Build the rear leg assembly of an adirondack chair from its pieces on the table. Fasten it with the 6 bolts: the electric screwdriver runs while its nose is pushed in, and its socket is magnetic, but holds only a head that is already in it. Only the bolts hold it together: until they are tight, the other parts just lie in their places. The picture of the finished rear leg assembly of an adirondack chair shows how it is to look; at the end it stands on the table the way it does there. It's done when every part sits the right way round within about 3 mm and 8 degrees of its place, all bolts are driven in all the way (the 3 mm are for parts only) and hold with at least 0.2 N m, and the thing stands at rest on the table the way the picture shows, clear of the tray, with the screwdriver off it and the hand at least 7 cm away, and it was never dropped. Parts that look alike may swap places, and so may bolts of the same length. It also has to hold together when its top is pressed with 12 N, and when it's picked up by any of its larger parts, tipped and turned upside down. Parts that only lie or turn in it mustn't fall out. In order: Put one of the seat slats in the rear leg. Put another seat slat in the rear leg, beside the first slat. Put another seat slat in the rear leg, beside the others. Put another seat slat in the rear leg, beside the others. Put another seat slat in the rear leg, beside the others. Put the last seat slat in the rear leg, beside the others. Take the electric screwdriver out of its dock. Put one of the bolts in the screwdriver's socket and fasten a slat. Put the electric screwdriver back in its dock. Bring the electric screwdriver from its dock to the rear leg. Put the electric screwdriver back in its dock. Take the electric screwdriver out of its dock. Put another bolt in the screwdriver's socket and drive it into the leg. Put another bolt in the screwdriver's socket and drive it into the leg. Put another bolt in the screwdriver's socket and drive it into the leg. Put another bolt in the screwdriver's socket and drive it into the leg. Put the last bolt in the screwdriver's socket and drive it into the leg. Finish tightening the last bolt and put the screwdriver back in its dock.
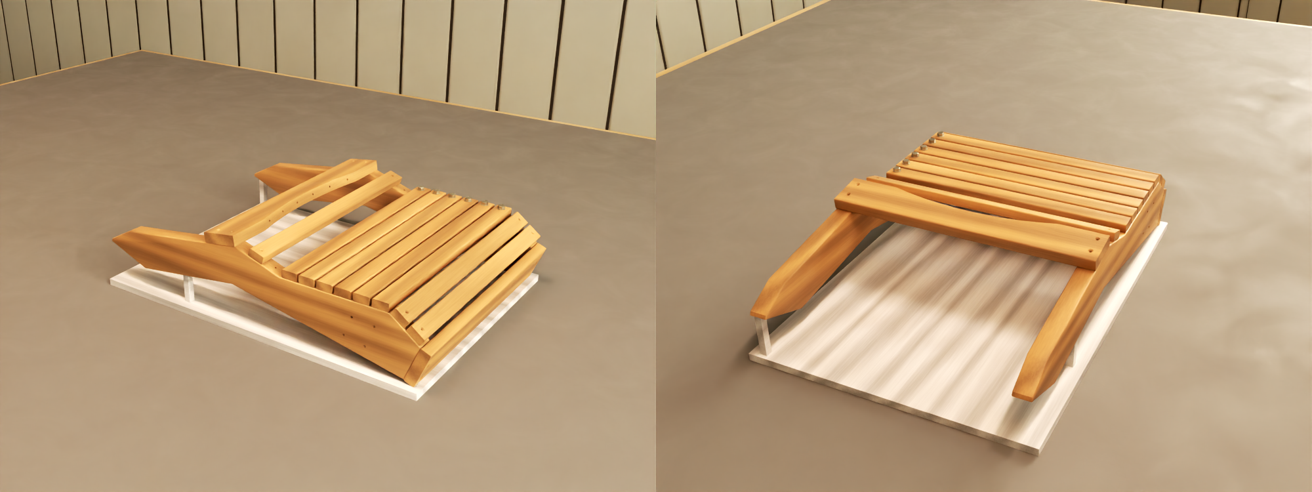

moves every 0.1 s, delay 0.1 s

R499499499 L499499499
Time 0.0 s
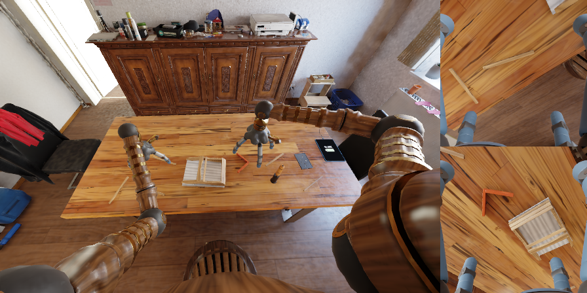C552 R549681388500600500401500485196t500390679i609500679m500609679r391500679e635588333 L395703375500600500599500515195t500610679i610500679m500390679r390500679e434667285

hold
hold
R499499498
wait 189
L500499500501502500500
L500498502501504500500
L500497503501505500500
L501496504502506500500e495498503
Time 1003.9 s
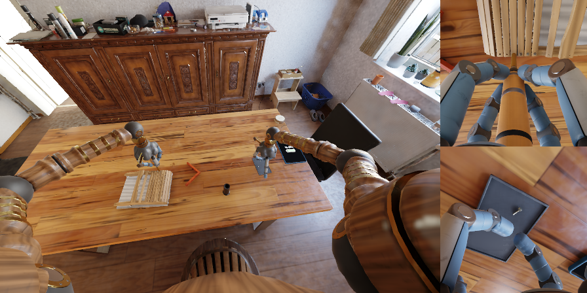C552 R578741408500600500600500495009t500486663i646500657m500514663r356500660e624623326 L399704379500600501433500426023t500522678i521500678m500479678r478500678e351607289

Lt498480488
Lt498480488
Lt498480488
Lt498480488
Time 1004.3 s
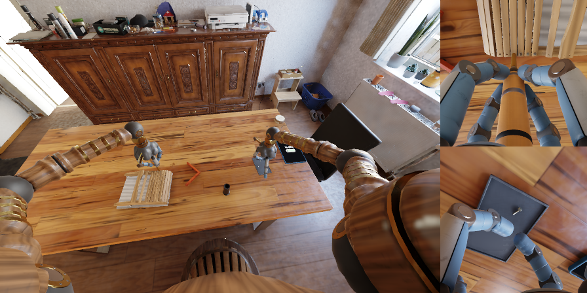C552 R578741408500600500600500495009t500486663i646500657m500514663r356500660e624623326 L399704379500600501433500426023t500522678i521500678m500479678r478500678e351607289

Lt498480488
Lt498480488
L501500499t499489494i485500492m500516491r515500491
Lt500501500i499500500m500501500r501500500
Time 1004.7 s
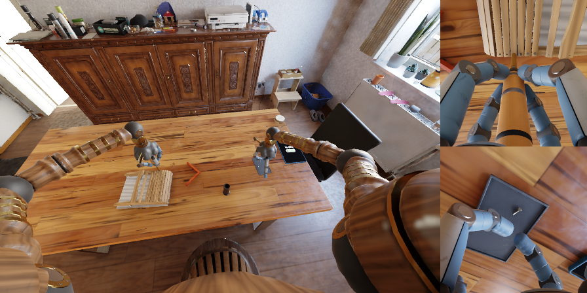C552 R578741408500600500600500495009t500486663i646500657m500514663r356500660e624623326 L399704379500600501433500426023t500522678i521500678m500479678r478500678e351607289

L500500499i501500500m500499500r499500500
L499500499
L498501499
L499502499
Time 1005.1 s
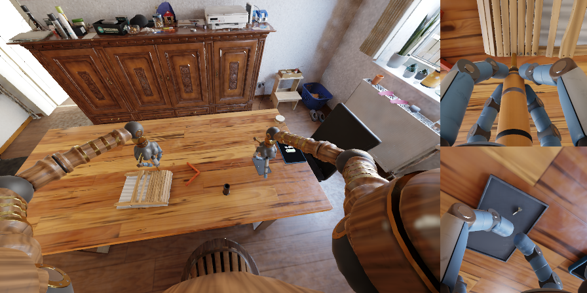C552 R578741408500600500600500495009t500486663i646500657m500514663r356500660e624623327 L399704379500600501433500426028t500524679i524500679m500477679r476500678e351607289

hold
hold
hold
Lt500499499
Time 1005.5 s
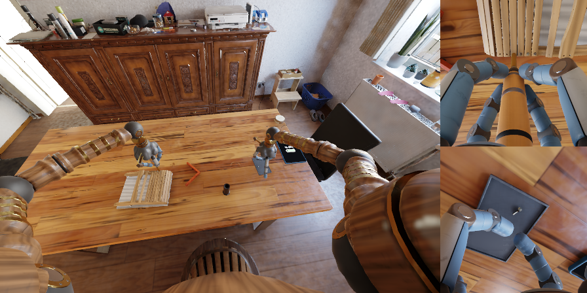C552 R578741408500600500600500495009t500486663i646500657m500514663r356500660e624623327 L399704379500600501433500426027t500524679i524500678m500477679r476500678e351607289

Lr502500499
Li498500499m500502499
hold
Lt500498499
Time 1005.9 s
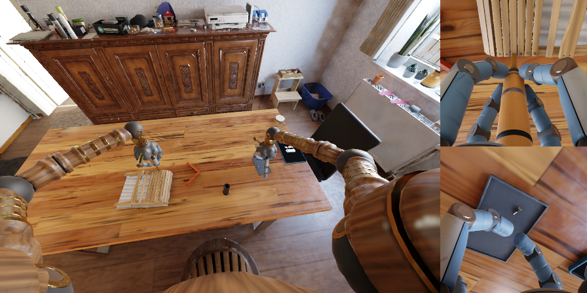C552 R578741408500600500600500495009t500486663i646500657m500514663r356500660e624623327 L399704379500600501433500426027t500524678i523500678m500477679r476500678e351607289

Lm500502499
hold
hold
hold
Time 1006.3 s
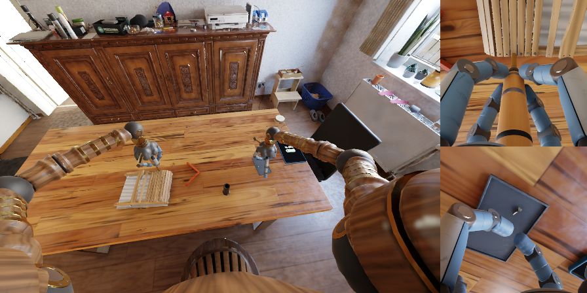C552 R578741408500600500600500495009t500486663i646500657m500514663r356500660e624623327 L399704379500600501433500426027t500524678i523500678m500477679r476500678e351607289

Li498499499r502499499
hold
Lt500498499
Lr503500498
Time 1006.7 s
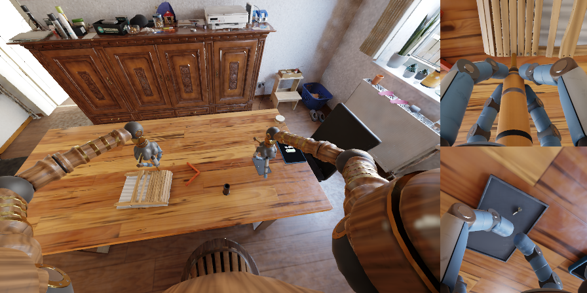C552 R578741408500600500600500495009t500486663i646500657m500514663r356500660e624623327 L399704379500600501433500426027t500524678i523500678m500477679r476500678e351607289

Lt500497499i497500498
Lm500503498
Lr503500499
hold
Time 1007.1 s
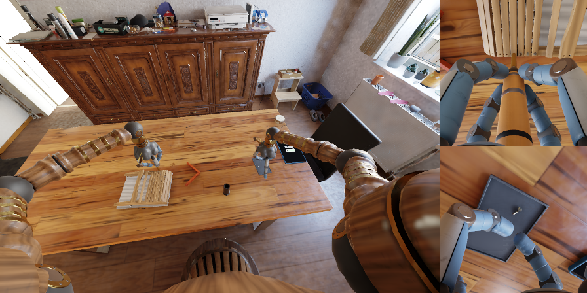C552 R578741408500600500600500495009t500486663i646500657m500514663r356500660e624623327 L399704379500600501433500426027t500523678i523500678m500477678r477500678e351607289

Li497500499
Lm500503499
hold
hold
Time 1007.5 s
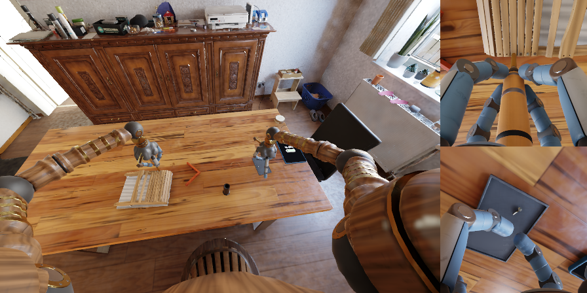C552 R578741408500600500600500495009t500486663i646500657m500514663r356500660e624623327 L399704379500600501433500426027t500523678i523500678m500477678r477500678e351607289

hold
hold
hold
Lm500504499r504500499
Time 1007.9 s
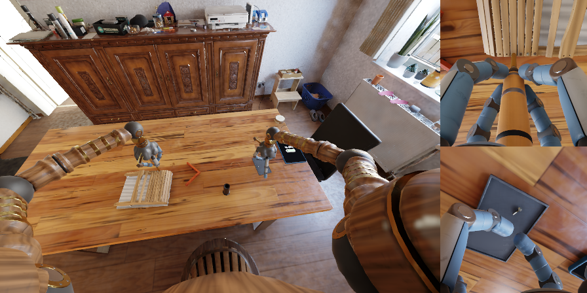C552 R578741408500600500600500495009t500486663i646500657m500514663r356500660e624623327 L399704379500600501433500426027t500523678i523500678m500477678r477500678e351607289

Li496500499
hold
hold
hold
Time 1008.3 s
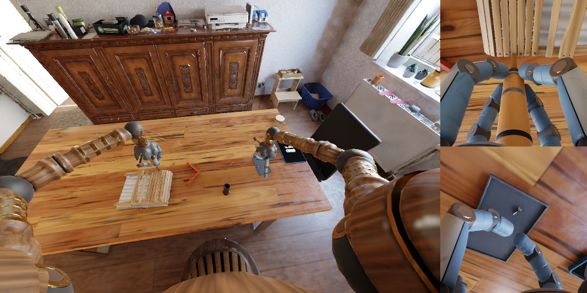C552 R578741408500600500600500495009t500486663i646500657m500514663r356500660e624623327 L399704379500600501433500426027t500523678i523500678m500477679r477500678e351607289

hold
Lm500504498
hold
Li496500498r504500498
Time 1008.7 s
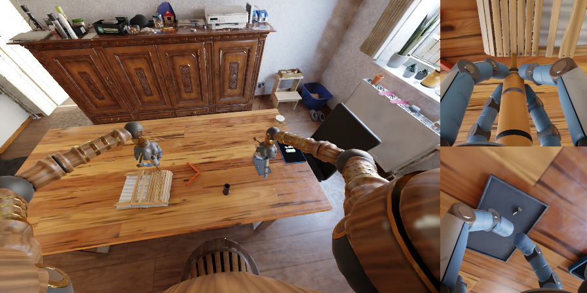C552 R578741408500600500600500495009t500486663i646500657m500514663r356500660e624623327 L399704379500600501433500426026t500524678i523500678m500478679r477500678e351607289

hold
hold
hold
hold
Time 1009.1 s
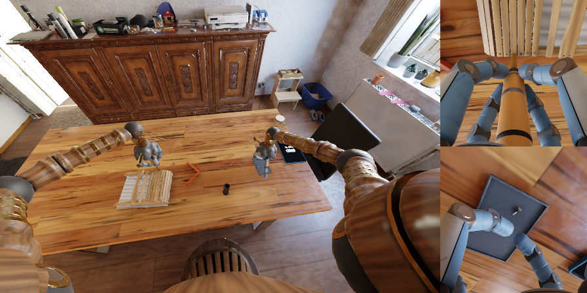C552 R578741408500600500600500495009t500486663i646500657m500514663r356500660e624623327 L399704379500600501433500426026t500524678i523500678m500478679r477500678e351607289

hold
Lm500503498
Lt500497499
Lt500499500i498499499r502500499
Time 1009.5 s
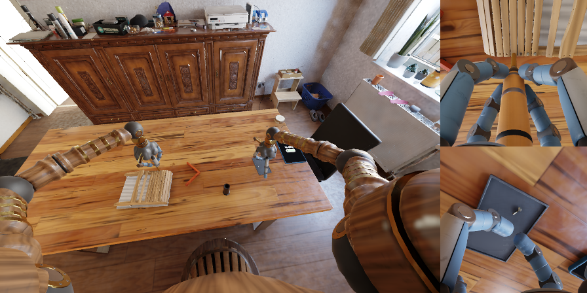C552 R578741408500600500600500495009t500486663i646500657m500514663r356500660e624623327 L399704379500600501433500426027t500524678i523500678m500477678r477500678e351607289

Lt500495498i492500496m500508496r508500496
Lt500491495i486500493m500515493r514500493
Lt500488493i482500490m500519490r518500490
hold
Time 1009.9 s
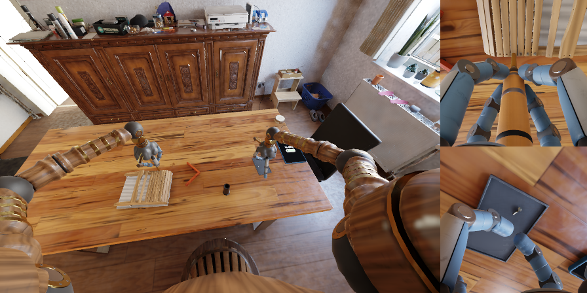C552 R578741408500600500600500495009t500486663i646500657m500514663r356500660e624623327 L399704379500600501433500426024t500523678i522500678m500479678r478500678e351607289

L499502498
L500503499
L500505499
L500506499
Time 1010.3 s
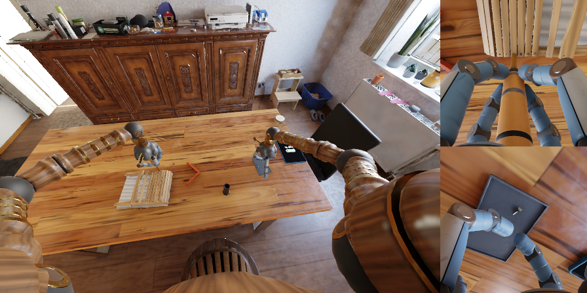C552 R578741408500600500600500495009t500486663i646500657m500514663r356500660e624623327 L399704379500600501433501426024t500523678i522500678m500479678r478500678e351608289

L500506498m500517491
L500506498
L499507498
L499508498
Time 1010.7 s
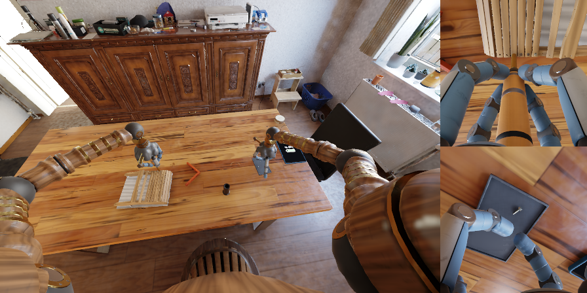C552 R578741408500600500600500495009t500486663i646500657m500514663r356500660e623623327 L399705379500600501433501426024t500522677i522500677m500479678r478500677e351608290

L499509498
L499510499
hold
L499511498
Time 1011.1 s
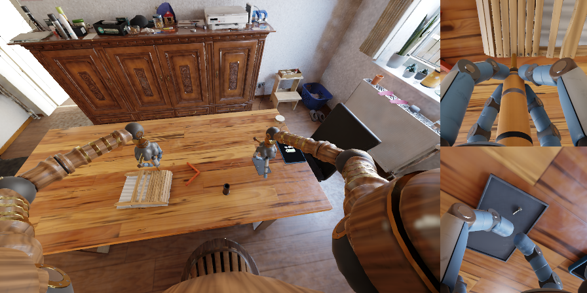C552 R578741409500600500600500495009t500486663i646500657m500514663r356500660e623623327 L399705380500600501433501426024t500523677i522501677m500479678r478501677e351608290

L499511498
L499512498t500489495
L499513498
L499513498
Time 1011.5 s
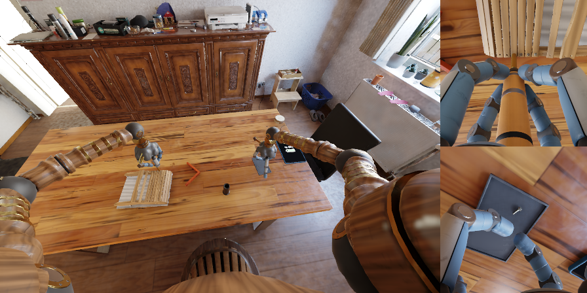C552 R578741409500600500600500495009t500486663i646500657m500514663r356500660e623623328 L399705380500600501433500426024t500523678i522501677m500479678r478501677e351609291

L499514498m500517491e503504502
L499515498
L498515497
L498516497
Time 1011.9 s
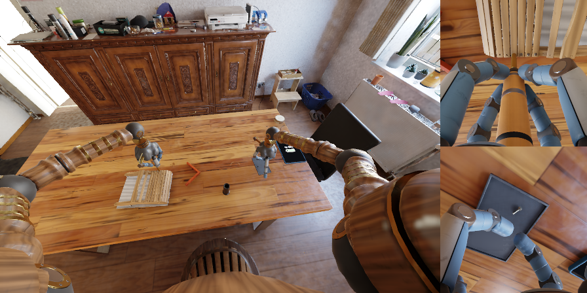C552 R578741409500600500600500495009t500486663i646500657m500514663r356500660e623623328 L399705380500600501433500426024t500523678i522501677m500479678r478501677e351608291

hold
L499517498
hold
hold
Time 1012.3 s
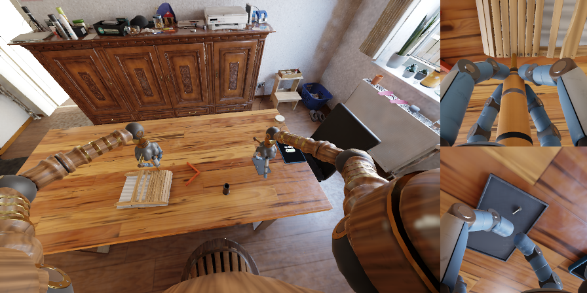C552 R578741409500600500600500495009t500486663i646500657m500514663r356500660e622623328 L399706381500600501433500426024t500523678i522501677m500479678r478501677e351608292

hold
hold
hold
hold
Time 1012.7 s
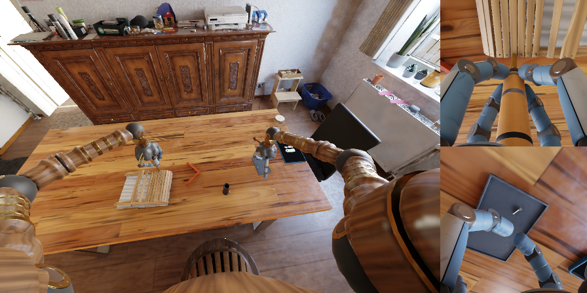C552 R578741409500600500600500495009t500486663i646500657m500514663r356500660e622623328 L399706381500600500433500426024t500523678i522501677m500479678r478501677e351608292

L499517497
hold
hold
hold
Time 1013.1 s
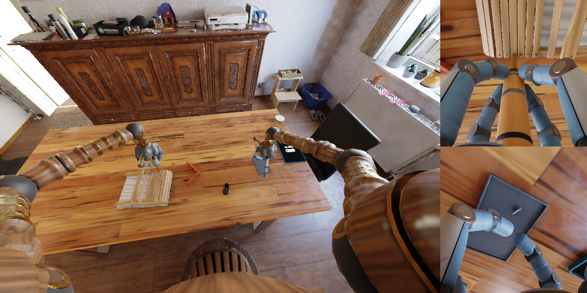C552 R578741409500600500600500495009t500486663i646500657m500514663r356500660e622623328 L399706381500600501433500426024t500523678i522501677m500479678r478501677e351608292

hold
L499517497
hold
hold
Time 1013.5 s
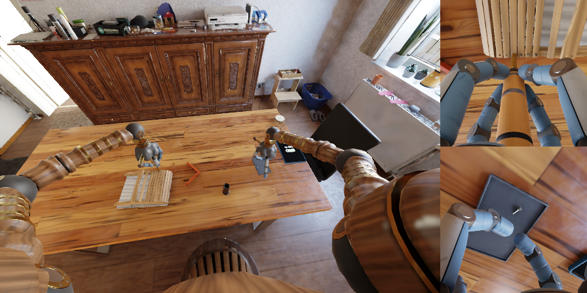C552 R578741409500600500600500495009t500486663i646500657m500514663r356500660e622623328 L399706380500600501433500426024t500523678i522501677m500479678r478501677e351608292

hold
hold
L499510497
L499501497
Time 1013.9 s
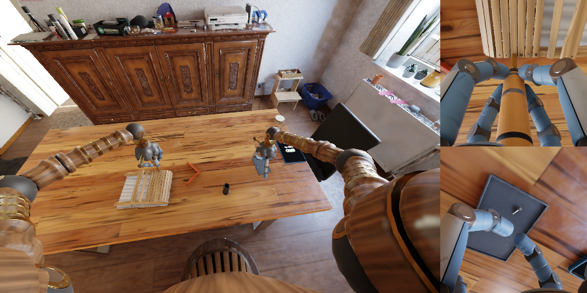C552 R578741409500600500600500495009t500486663i646500657m500514663r356500660e623623328 L399706380500600501433500426024t500523678i522501677m500479678r478501677e351608291

L499498498t500489494
L499498498
hold
hold
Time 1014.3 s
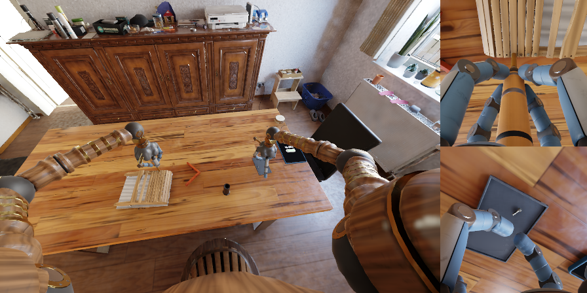C552 R579741408500600500600500495009t500486663i646500657m500514663r356500660e624622326 L399705379500600500433500426024t500523678i522500677m500479678r478500677e351608289

hold
hold
hold
hold
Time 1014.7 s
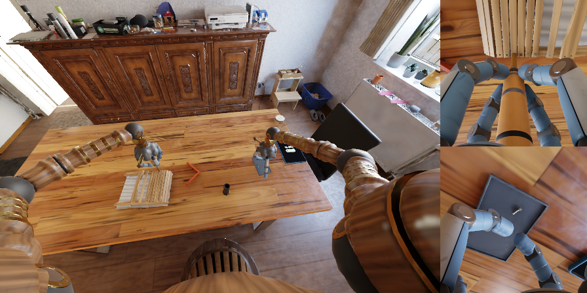C552 R578741408500600500600500495009t500486663i646500657m500514663r356500660e624622327 L399705379500600501433501426024t500523678i522500677m500479678r478500677e351608289

hold
Lm500518490
hold
hold
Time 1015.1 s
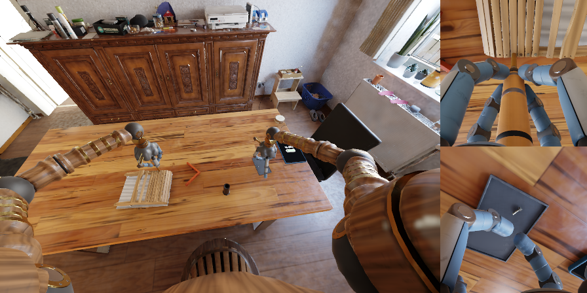C552 R578741408500600500600500495009t500486663i646500657m500514663r356500660e624622327 L399705379500600501433501426024t500523678i522500677m500479678r478500677e351608289

hold
hold
hold
hold
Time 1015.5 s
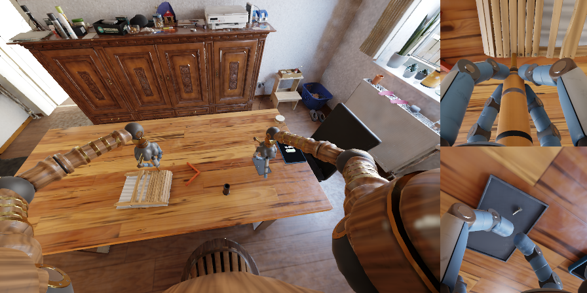C552 R578741408500600500600500495009t500486663i646500657m500514663r356500660e624622327 L399705379500600501433501426024t500523678i522500677m500479678r478500677e351608289

hold
hold
hold
hold
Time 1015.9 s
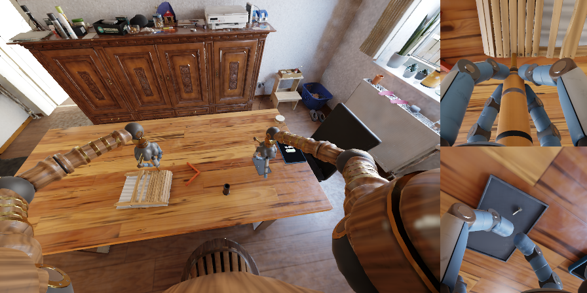C552 R578741408500600500600500495009t500486663i646500657m500514663r356500660e624622327 L399705379500600501433501426024t500523678i522500677m500479678r478500677e351608289

hold
hold
hold
hold
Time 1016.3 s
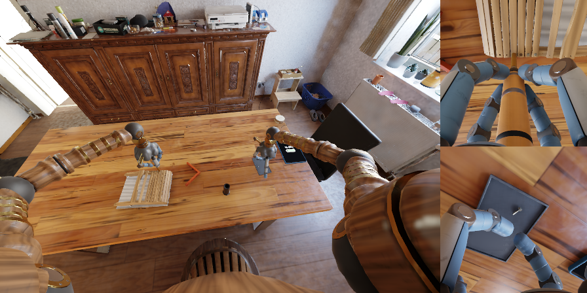C552 R578741408500600500600500495009t500486663i646500657m500514663r356500660e624622327 L399705379500600501433501426024t500523678i522500677m500479678r478500677e351608289

hold
hold
hold
hold
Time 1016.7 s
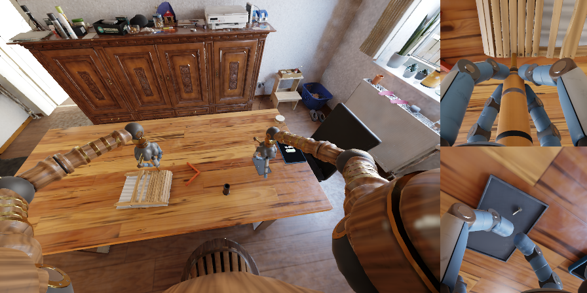C552 R578741408500600500600500495009t500486663i646500657m500514663r356500660e624622327 L399705379500600501433501426024t500523678i522500677m500479678r478500677e351608289

hold
hold
hold
hold
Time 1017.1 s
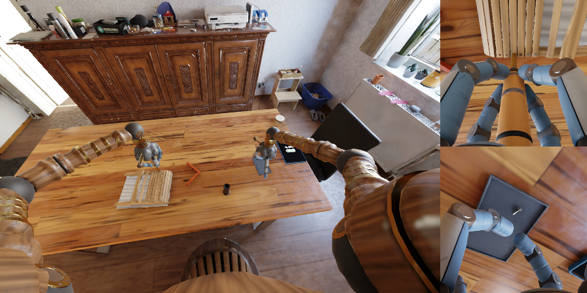C552 R578741408500600500600500495009t500486663i646500657m500514663r356500660e624622327 L399705379500600501433501426024t500523678i522500677m500479678r478500677e351608289

hold
hold
hold
hold
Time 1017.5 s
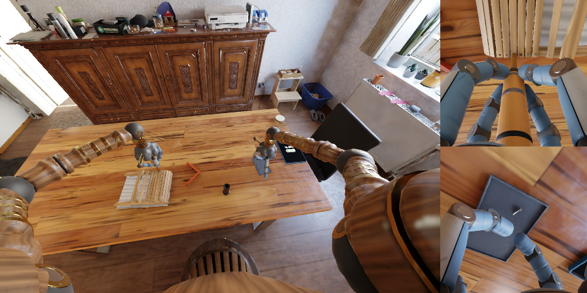C552 R578741408500600500600500495009t500486663i646500657m500514663r356500660e624622327 L399705379500600501433501426024t500523678i522500677m500479678r478500677e351608289

hold
hold
hold
hold
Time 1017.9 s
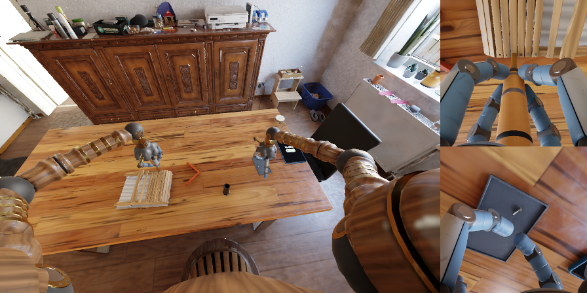C552 R578741408500600500600500495009t500486663i646500657m500514663r356500660e624622327 L399705379500600501433501426024t500523678i522500677m500479678r478500677e351608289

hold
hold
hold
hold
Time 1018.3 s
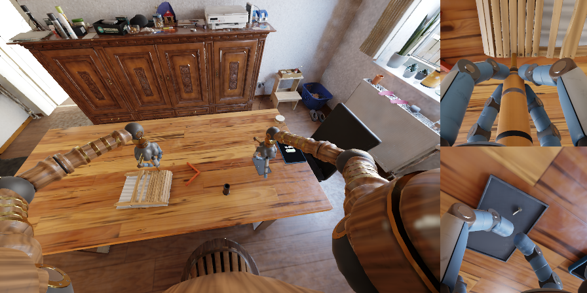C552 R578741408500600500600500495009t500486663i646500657m500514663r356500660e624623327 L399705379500600501433501426024t500523678i522500677m500479678r478500677e351608289

Li483499491
hold
hold
Lt500489495
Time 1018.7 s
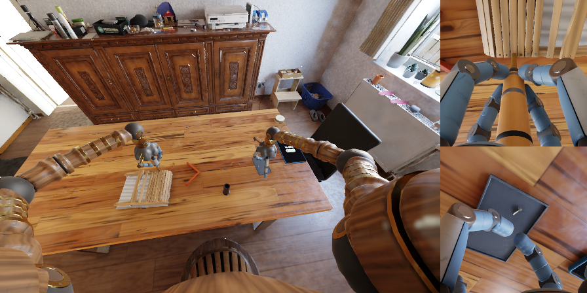C552 R578741408500600500600500495009t500486663i646500657m500514663r356500660e624623327 L399705379500600501433501426024t500523678i522500678m500479678r478500677e351608289

hold
hold
hold
hold
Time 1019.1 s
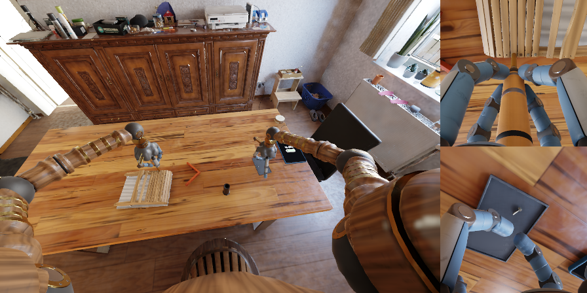C552 R578741408500600500600500495009t500486663i646500657m500514663r356500660e624623327 L399705379500600501433501426024t500523678i522500678m500479678r478500677e351608289

hold
hold
L499509498
L500519498
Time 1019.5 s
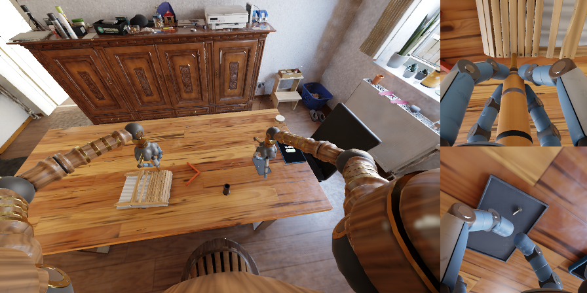C552 R578741408500600500600500495009t500486663i646500657m500514663r356500660e624623327 L399705379500600501433501426024t500523678i522500678m500479678r478500677e351608289

L500518498t500489494i483500491
L500517497m500517491
L499510497e501502502
L499500497
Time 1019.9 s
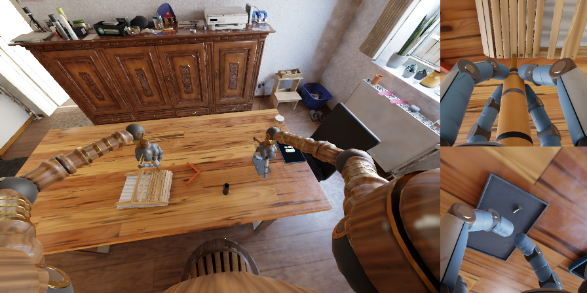C552 R578741409499600500600501495009t500486663i646500657m500514663r356500660e622623328 L399706380500600501433501426024t500523678i522499677m498479678r478502677e351609291

L499497498
Li485511492m511515492r514490493
L501500495500501499500t500488494i485518493m514511494r510489495
L502500495i484518492r510491495
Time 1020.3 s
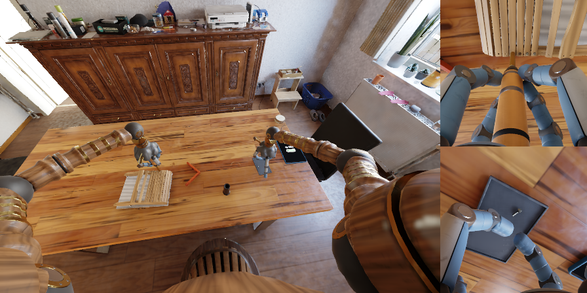C552 R579740408500600500600500494009t500486663i646500657m500514663r356500660e624622326 L399705379500600502433501425020t500523678i522488677m492483676r483507675e351607288

Lm510512494
Li480516490m507511494r508494496
Lt500488493r507496497
hold
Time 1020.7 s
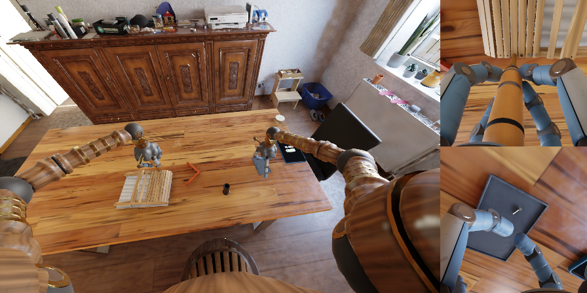C552 R578740408500600500600500495009t500486663i646500657m500514663r356500660e624622327 L399705379500600501433501426021t500523678i525491678m496483676r484504675e350607289

Li478514489r506497497
Lm505510495
Lt501487493i478514488r506497497
Lt501487493m505509495
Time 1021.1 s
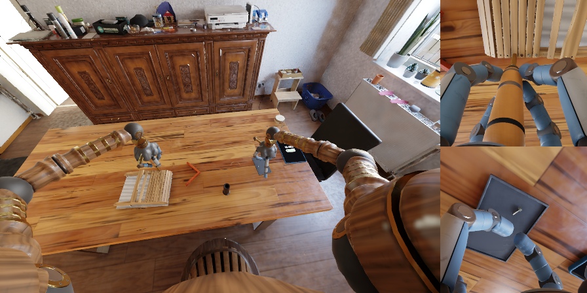C552 R578740408500600500600500495009t500486663i646500657m500514663r356500660e624622327 L399705379501600501433501426021t500524678i525492678m496483676r484505675e351607289

Lt501487493i478515488r505497497
Lt501487493m505508496
Lt501487493i477515488r505498498
Lt501487493m505507496
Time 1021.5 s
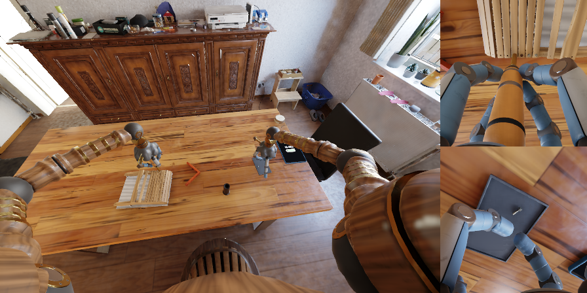C552 R578740408500600500600500495009t500486663i646500657m500514663r356500660e624622327 L399705379501600501433501426021t500524678i525492678m496483676r484505675e351607289

Lt501487493
Lt502487492r504498498
Lt502487493i477515487m505506497
Lt502486493
